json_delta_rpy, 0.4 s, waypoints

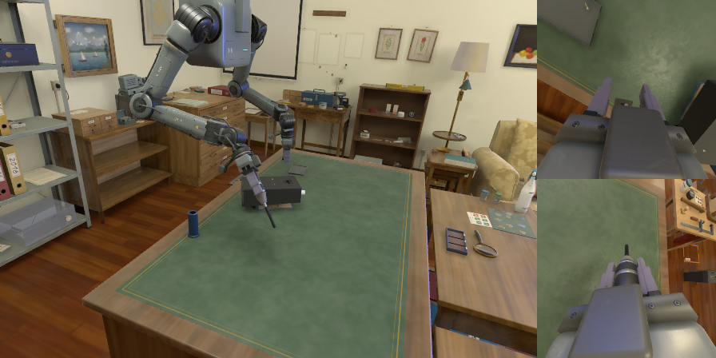R 391 -406 276, 64 -30 -71, 15 -86 49, 37. L 231 308 144, 2 9 -100, 44 -89 -7, 52. Base. Camera 789 -1315 750, -34 85 -40, 92 39 5

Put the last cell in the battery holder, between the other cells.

{"right": {"position": {"x": 0.0, "y": 0.1, "z": 0.8}, "rotation": {"roll": 0.0, "pitch": -0.1, "yaw": 0.0}, "grip": 0.29}, "left": {"position": {"x": -61.9, "y": 149.8, "z": -26.3}, "rotation": {"roll": -1.1, "pitch": 0.4, "yaw": -2.0}}, "base": {"forward": -0.1, "left": 0.2, "turn_left": 0.0}}
